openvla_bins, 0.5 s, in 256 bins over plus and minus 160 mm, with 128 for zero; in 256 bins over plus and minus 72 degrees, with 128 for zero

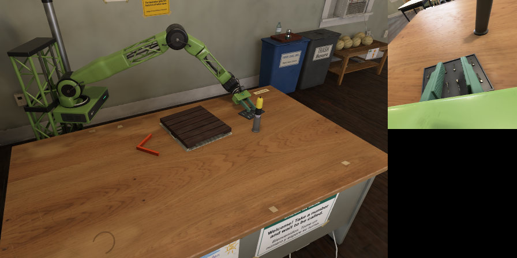R 363 -119 1679, 53 74 -40, -81 33 -48, 37. Base. Camera 876, -1 -83 -56

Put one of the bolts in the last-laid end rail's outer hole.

130 133 129 127 128 127 54 128 128 128
